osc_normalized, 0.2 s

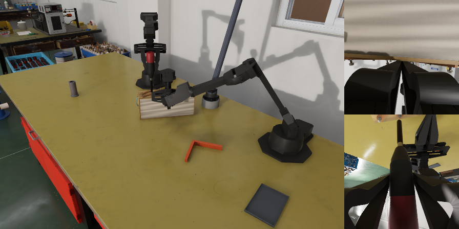R 340 -99 284, 45 60 -66, -81 59 -1, 36. L 276 -64 135, -56 -77 -31, 81 -59 -1, 0. Camera 1002 781 664, -58 -64 -50, -74 67 1

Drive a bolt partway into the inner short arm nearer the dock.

[0.000, 0.000, 0.000, 0.000, 0.000, 0.000, 0.21, 0.000, 0.000, 0.000, 0.000, 0.000, 0.000, 1.00]
